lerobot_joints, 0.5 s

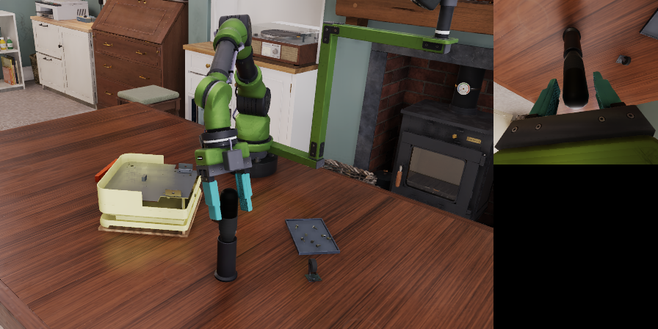R joints -24 38 12 72 -11 66 -65, 460 336 920, 9 33 -94, -97 24 0, 60. Camera 1057 870 1362, -70 -59 -40, -66 75 5
{"j1.pos": -23.6, "j2.pos": 38.4, "j3.pos": 12.0, "j4.pos": 71.7, "j5.pos": -10.5, "j6.pos": 65.5, "j7.pos": -64.8, "grip.pos": 63}

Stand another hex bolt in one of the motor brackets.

{"j1.pos": -26.5, "j2.pos": 36.2, "j3.pos": 10.0, "j4.pos": 62.1, "j5.pos": -17.9, "j6.pos": 82.8, "j7.pos": -65.2, "grip.pos": 63}
